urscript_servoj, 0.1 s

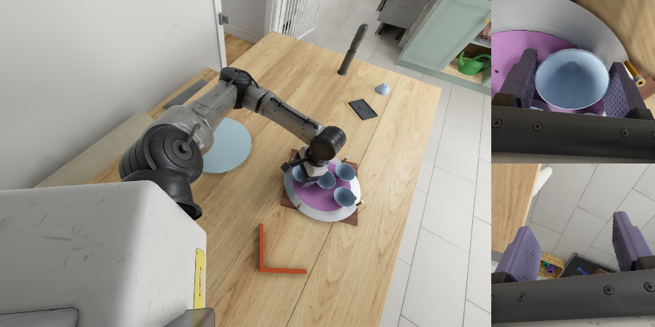R joints 33 100 -42 130 -81 72 125, 316 -426 161, 0 17 -99, 100 -5 -1, 76. L joints 40 66 -55 119 77 -95 -124, 379 341 41, -18 -3 -98, -14 99 -1, 69. Torso joints 493. Base. Camera 165 66 625, 4 49 -87, 100 -8 0
servoj([0.5723, 1.7498, -0.7390, 2.2751, -1.4155, 1.2598, 2.1806]) # right
rq_move(48) # right
servoj([0.7057, 1.1507, -0.9548, 2.0786, 1.3455, -1.6540, -2.1705]) # left
rq_move(68) # left
set_torso([0.493])
set_base([0.000, 0.000, 0.0000])

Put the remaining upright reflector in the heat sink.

servoj([0.5724, 1.7493, -0.7381, 2.2751, -1.4156, 1.2615, 2.1812]) # right
servoj([0.7041, 1.1504, -0.9569, 2.0767, 1.3416, -1.6529, -2.1748]) # left
rq_move(35) # left
set_base([0.000, 0.000, 0.0001])
